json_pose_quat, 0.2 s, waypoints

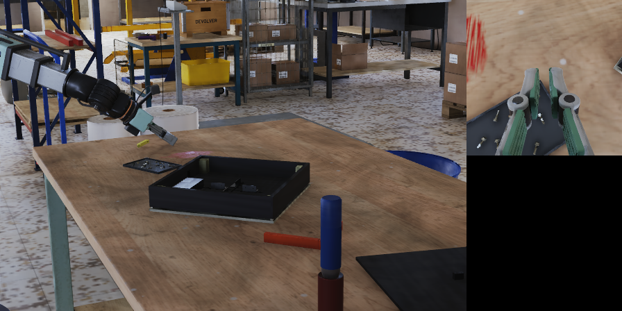R 664 -361 89, 79 -3 -61, -4 -100 0, 10. Base. Camera 24 -2420 583, 36 90 -25, 92 -38 -2
{"arm": {"position": [0.664, -0.361, 0.089], "rotation": [0.009, 0.898, -0.015, 0.440], "gripper": 0.010}, "base": [0.000, 0.000, 0.000]}

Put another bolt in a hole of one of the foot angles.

{"arm": {"position": [0.649, -0.320, 0.076], "rotation": [0.041, 0.857, -0.068, 0.509]}}
